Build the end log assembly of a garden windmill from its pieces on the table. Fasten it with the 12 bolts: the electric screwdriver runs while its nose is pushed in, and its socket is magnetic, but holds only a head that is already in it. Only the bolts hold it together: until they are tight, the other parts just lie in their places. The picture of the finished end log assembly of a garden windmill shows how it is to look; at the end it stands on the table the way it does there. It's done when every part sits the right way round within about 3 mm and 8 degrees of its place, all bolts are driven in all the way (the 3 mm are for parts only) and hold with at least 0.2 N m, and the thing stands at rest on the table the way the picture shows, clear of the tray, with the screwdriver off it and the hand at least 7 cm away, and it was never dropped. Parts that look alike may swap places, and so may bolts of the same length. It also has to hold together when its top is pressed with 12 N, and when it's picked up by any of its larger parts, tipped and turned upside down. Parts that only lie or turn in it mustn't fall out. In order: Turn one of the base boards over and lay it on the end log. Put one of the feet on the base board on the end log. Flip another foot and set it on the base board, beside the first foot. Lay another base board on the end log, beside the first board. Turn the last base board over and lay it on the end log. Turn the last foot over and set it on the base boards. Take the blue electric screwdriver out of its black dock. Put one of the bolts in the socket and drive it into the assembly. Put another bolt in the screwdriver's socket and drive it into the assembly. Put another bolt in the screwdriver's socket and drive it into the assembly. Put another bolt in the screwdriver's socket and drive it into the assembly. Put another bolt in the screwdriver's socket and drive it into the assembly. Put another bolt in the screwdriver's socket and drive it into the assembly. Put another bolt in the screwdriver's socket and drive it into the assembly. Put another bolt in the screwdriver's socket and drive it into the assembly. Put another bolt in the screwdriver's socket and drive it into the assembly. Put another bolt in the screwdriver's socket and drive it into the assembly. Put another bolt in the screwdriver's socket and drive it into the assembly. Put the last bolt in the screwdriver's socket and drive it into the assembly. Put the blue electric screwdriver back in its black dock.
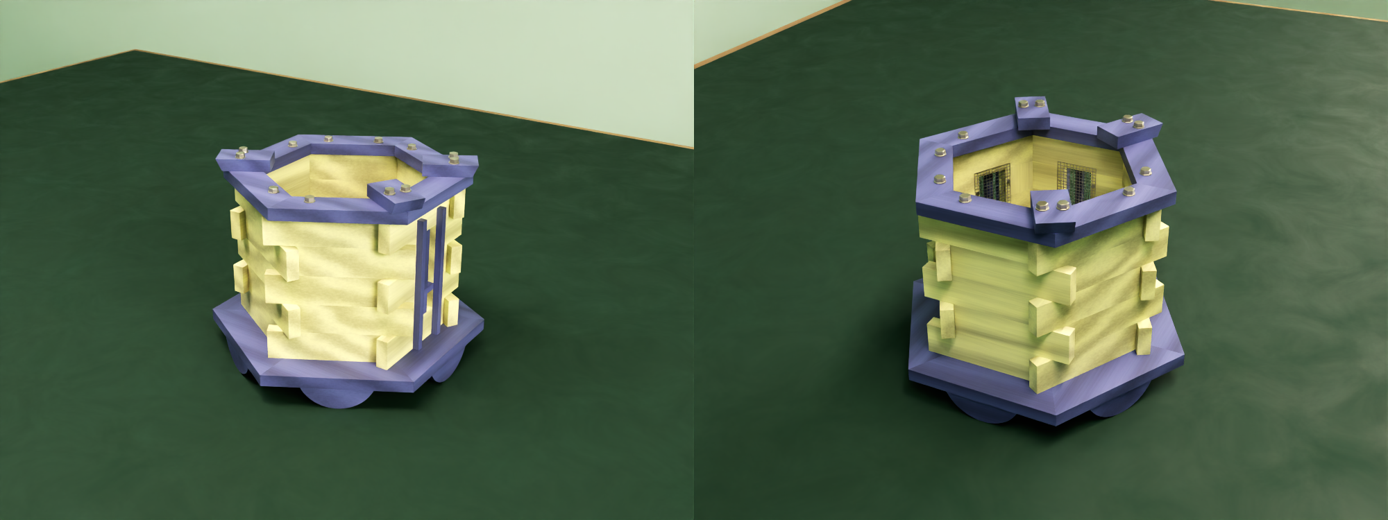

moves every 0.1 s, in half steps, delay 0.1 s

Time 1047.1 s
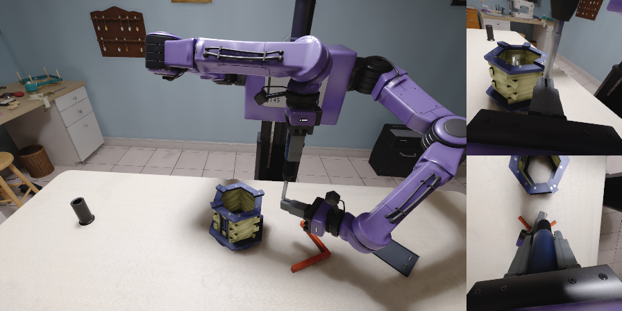C534 R538577369501600501508499600034e459524399 L538619368423519561562500578002e640568378

L498494502512500516500
L498494502513500518500
R500502500 L498494500512500516500
R500496500 L498494502508500511505
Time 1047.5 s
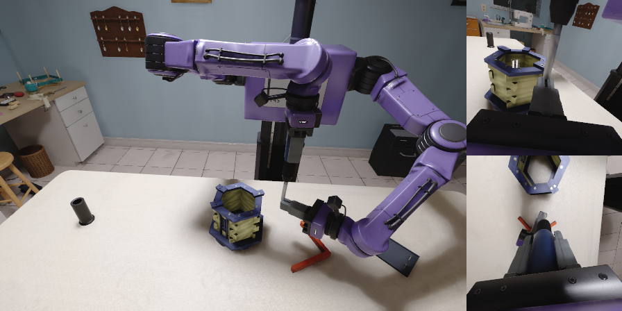C534 R538578369501600501508499600034e459525399 L538619368422510562562500578002e639571379

hold
R500498500
hold
L502496500500500500500
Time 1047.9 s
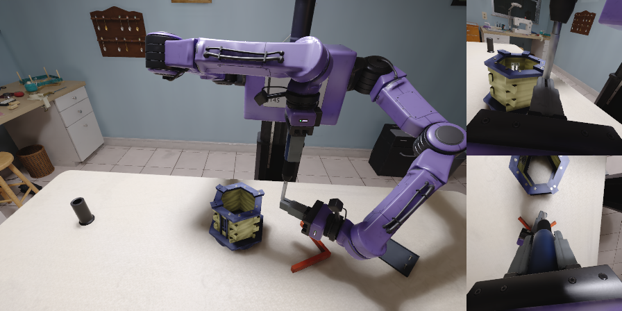C534 R538577369500600501509499600034e459524399 L537619368422505562562500578002e637573379

hold
hold
R500502502
hold
hold
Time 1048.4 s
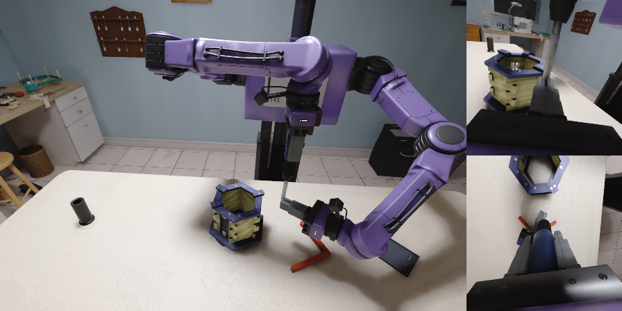C534 R538577369501600501509499600034e459524399 L538619368422506562562500578002e638573379

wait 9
L500500500500500502515
L500498500500500502509
R500500500
R502494500 L500500502
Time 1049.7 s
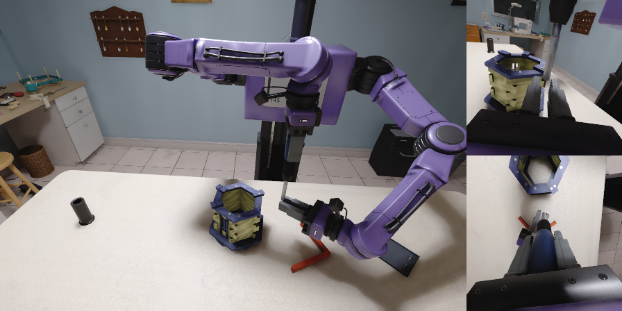C534 R538578369500600501509499600034e459524399 L538618368422506562562501578011e638573379

R502490500
R500480500 L506500499
R498468502 L513500492500500498500
R482456509 L528502486492500499500e517498505
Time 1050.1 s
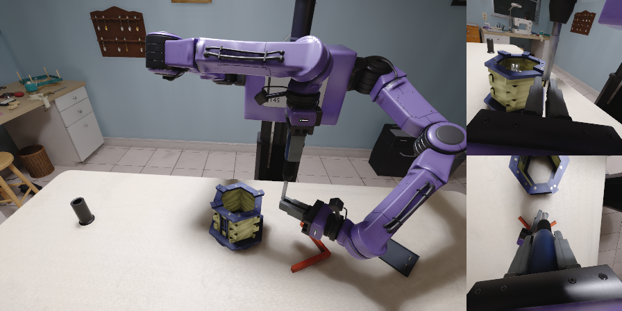C534 R538577369500600501509499600034e459524399 L538618368422505562562501578011e638573379

R463448519 L543508482480500499500
R435450531 L557516484460502500500
R409456539 L565524488439504501500
R392468546 L570532492423510500500
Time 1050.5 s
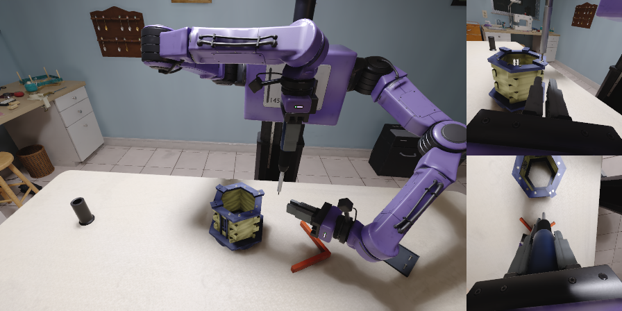C534 R533570371501600500509499600034e455521403 L544619365422511561562508578011e642572380

R381480549 L574538495415514499500e569460525
R379496548 L578542496411518497500
R380510546 L578544494412524495497
R390524544 L582546492412528493505
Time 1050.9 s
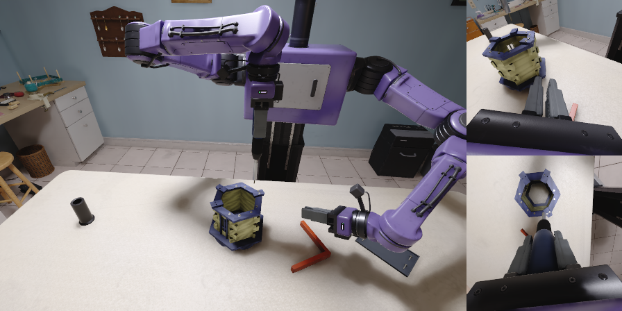C534 R515566378501600500509500600034e440521416 L555625364426539555567540563011e653565383

R405532542 L582546492414534491500e553470534
R426536533 L584544493417538487500
R446536522 L586544493420544484500
R470530512 L588542491424548480500
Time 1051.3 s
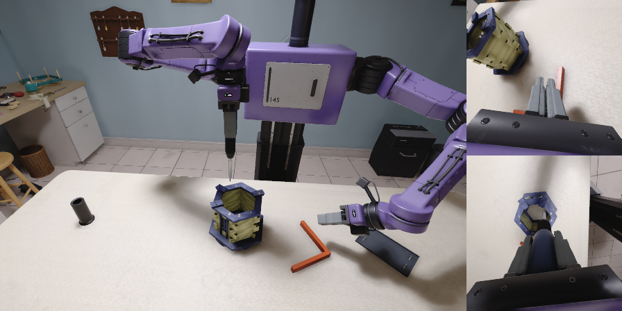C534 R498571385501600500509500600034e429526431 L569632363436566540577559524006e662560389

R485524504 L588540491426552479500e539480534
R496514501 L588536491431554475500
L588532493434556472500
L588532493438558466500
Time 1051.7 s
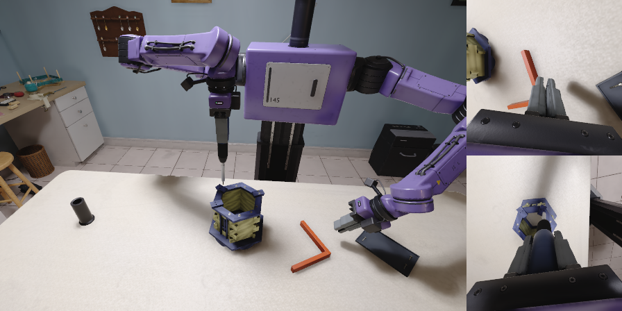C534 R494575386501600501509499600034e426530435 L583639362454586522583550476006e669556395

L586534493443560463500
L580534492451556464500
L570530492459550465500
L554522494470538473500
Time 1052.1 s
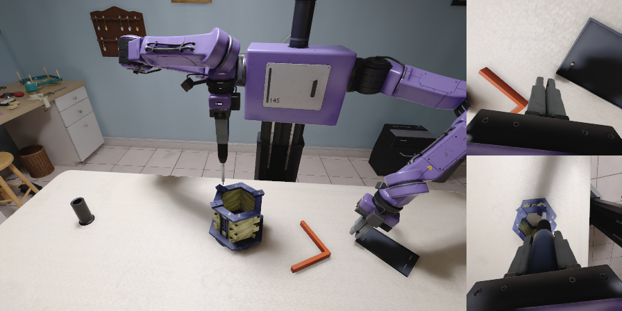C534 R494576386501600501509499600034e426530435 L597644362476597503575520437006e673554400

L535514495479526481500
L518506499488514488500e505506509
L508502499
L502500500498502498500
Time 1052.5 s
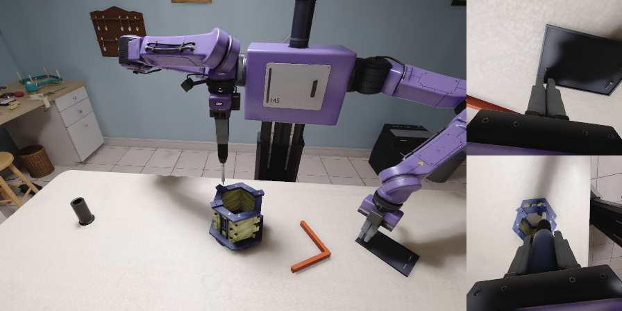C534 R494576386501600501509499600034e426530435 L604647361488599491563501423006e675554402

hold
hold
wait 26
L502502500
R498500502 L502510500
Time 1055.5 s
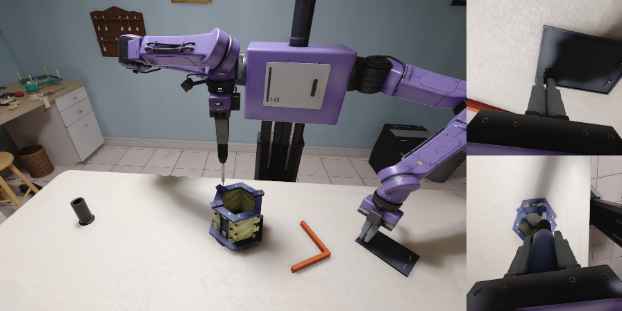C534 R494576386501600501509499600034e426529435 L604647361489599491563500422006e675554402

R496504501 L502516500
R496508501 L502522502
R496508501 L502524502
R498508502 L502522502
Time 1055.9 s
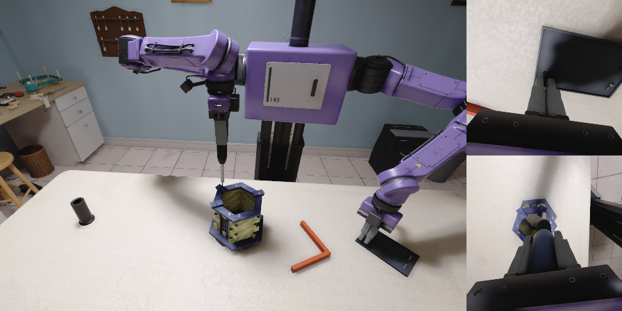C534 R494577386501600501509499600034e426530436 L604650361489599491563500422006e674555402

R500506500 L502518502
R500506500
R500504500
hold
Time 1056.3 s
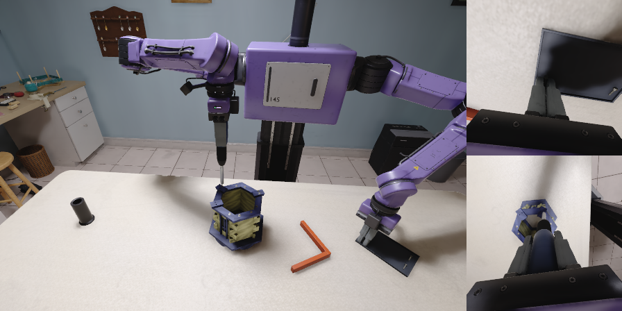C534 R493578386501600500509499600034e426530436 L604652361489599490563500422006e674556401

hold
R502498500
hold
hold
hold
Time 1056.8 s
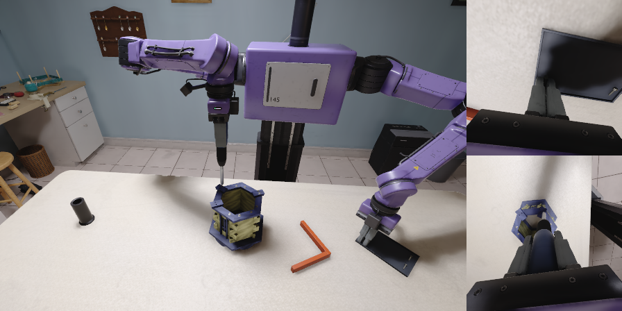C534 R493579387501600500509499600034e426530436 L604652361489599490563500422006e674556401

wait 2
L502506500500500498497
hold
L500500498500500500500
hold
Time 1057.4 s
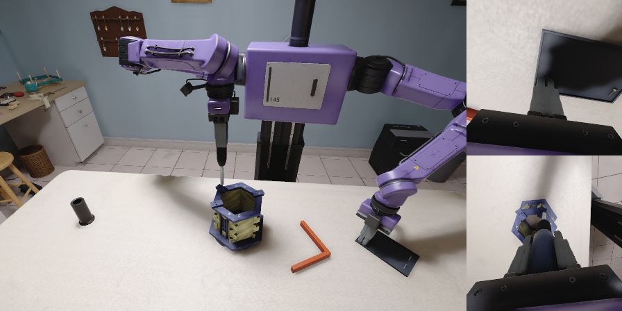C534 R493579387501600501509499600034e426530436 L605652361489599491563500422002e674556401

hold
hold
L500500500
hold
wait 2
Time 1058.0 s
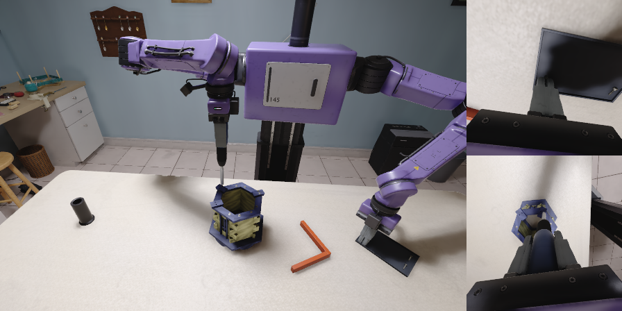C534 R493579386501600501509499600034e426530436 L604652361489599490563500422002e674556401

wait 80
L500498500
R500500500 L500496502
R500504500 L500488502
R500508500 L500480502
R500510502 L500474500
R500510502 L500474500
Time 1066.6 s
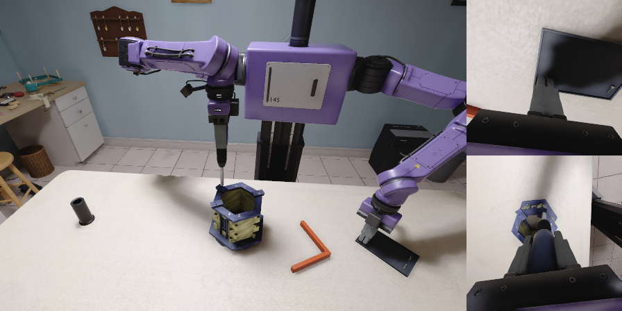C534 R493580386501600501509499600034e426531436 L604650361489599490563499422002e674555402

R500508500 L500480500
R502510498
R500508498
hold
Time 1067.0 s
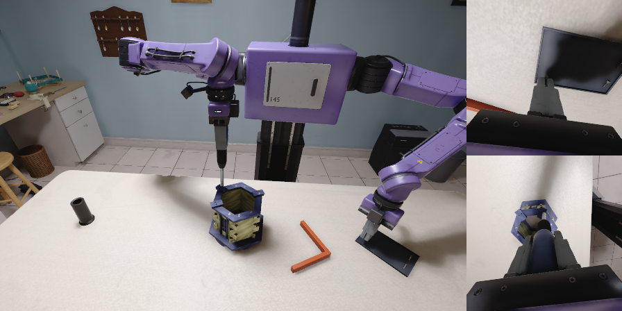C534 R494581386500600500509499600034e426531436 L604646361489599490563499422002e675554403

hold
hold
hold
R500506500
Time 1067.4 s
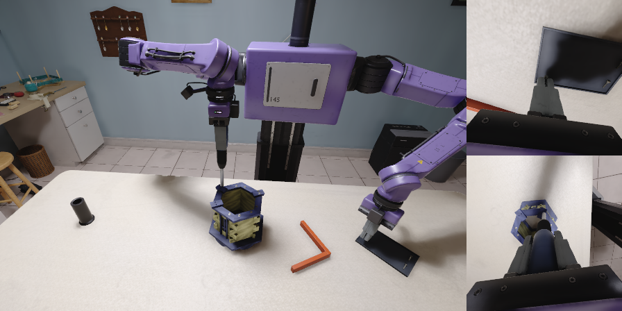C534 R494581386500600501509499600034e426531436 L604647361489599490563500422002e675554403

hold
R498506500
hold
hold
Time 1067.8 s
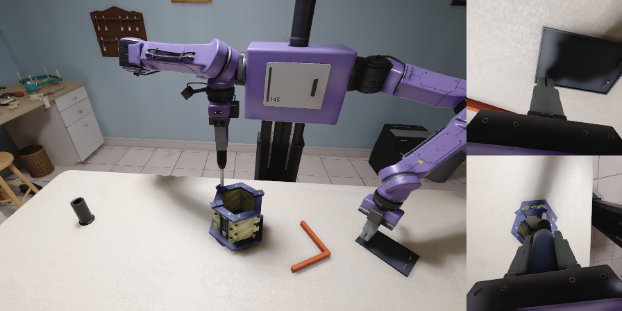C534 R493581386500600501509499600034e426531436 L604647361489599490563500422002e675554403

hold
hold
hold
hold
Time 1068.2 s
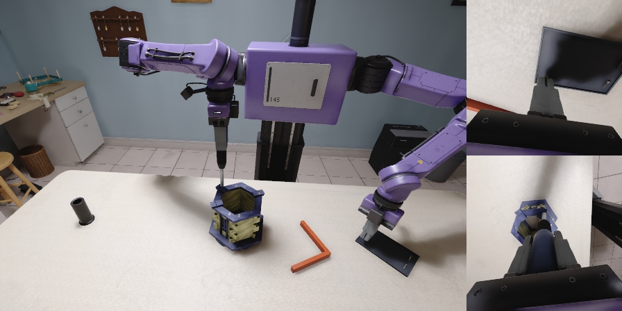C534 R493581386501600501509499600034e426531436 L604647361489599490563500422002e675554403

hold
R500504500 L498498500
L490490500503494505500
L477478503507486509500
